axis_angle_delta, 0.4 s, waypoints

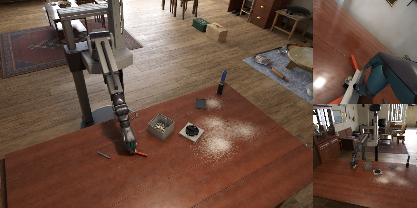R 749 -72 813, 9 -1 -100, 99 -7 9, 27, tips 15 16 122, 15 80 123, 6 36 87, -9 32 78, -18 32 71. Base. Camera 1565 -387 1919, -65 37 -66, 47 88 3

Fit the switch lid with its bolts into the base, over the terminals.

position: 0.1 0.0 -1.2; gripper: 2.7; thumb: 0.0 0.0 0.0; index: 0.0 0.0 0.0; middle: 0.0 0.0 0.0; ring: 0.0 0.0 0.0; little: 0.0 0.1 0.0
base: 0.0 0.0 0.0
